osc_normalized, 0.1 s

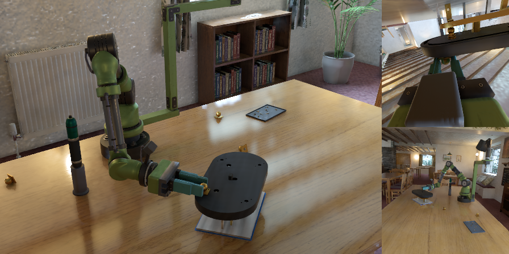R 502 -49 121, 80 59 -10, -59 81 0, 27. Camera 1268 -612 718, -74 52 -42, 58 81 -2

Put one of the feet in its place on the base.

[0.003, 0.001, -0.009, -0.001, -0.020, 0.014, 0.99]
